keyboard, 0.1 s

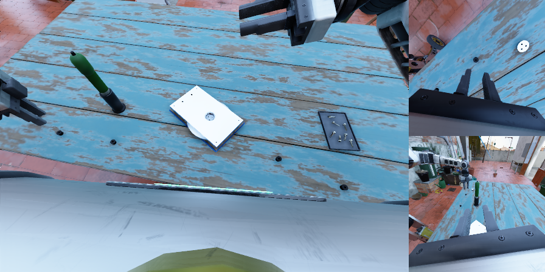R 76 154 311, -96 27 6, -1 -25 97, 27. L -483 371 243, 0 100 0, -47 0 88, 27. Base. Head 4 64. Camera 1221, 0 90 44, 100 0 0

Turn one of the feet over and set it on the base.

R> a6 r2 w1 k4 j5 L> d1 f4 w1
